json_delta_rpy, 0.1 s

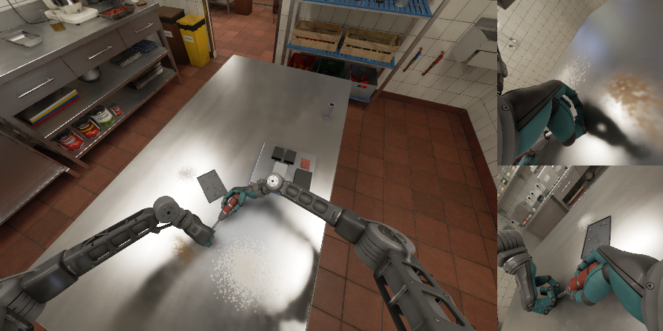R 429 88 808, -76 58 -31, 66 66 -37, 27, tips 15 26 124, 24 67 125, 7 68 125, -11 43 56. L 337 165 760, 16 -16 -97, 65 76 -2, 0, tips 17 -40 106, 22 -51 109, 7 -45 63, -10 -43 56. Base. Head 1 58. Camera 228 1 1477, 52 1 -85, 1 -100 0

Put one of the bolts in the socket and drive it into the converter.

{"right": {"position": {"x": -1.9, "y": 1.9, "z": -0.1}, "grip": 0.13}, "left": {"rotation": {"roll": -1.3, "pitch": -1.6, "yaw": 0.0}}}
